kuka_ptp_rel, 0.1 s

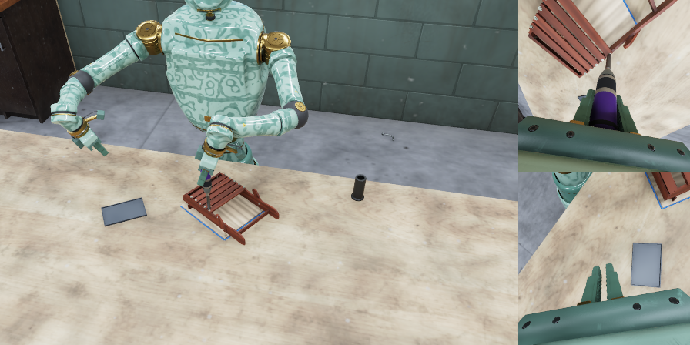R joints 68 46 -51 81 148 -145 131, 482 -293 191, -32 27 -91, 65 76 0, 9. L joints 78 26 -61 80 115 -108 -3, 570 101 213, 3 -35 -94, 100 8 0, 31. Torso joints 313. Base. Camera 1659 533 1214, -74 -17 -65, -22 98 0

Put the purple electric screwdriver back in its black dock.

R: GRIP(9.7)
L: PTP_REL {A1 1.18, A2 0.79, A3 -0.14, A4 0.96, A5 1.57, A6 -0.88, A7 1.61}
L: GRIP(0.5)
